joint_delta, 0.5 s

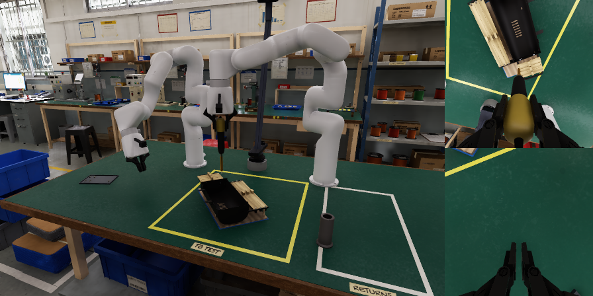R joints -17 -8 -20 154 35 46 -130, 351 -451 80, 18 43 -88, 91 -40 -1, 8. L joints 30 -2 28 108 1 73 -102, 308 -69 291, 0 0 -100, 34 -94 0, 35. Camera 1280 342 530, -88 -37 -30, -38 92 -2

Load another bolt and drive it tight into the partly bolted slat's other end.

R450537593471231359999501 L500500500498500502500465
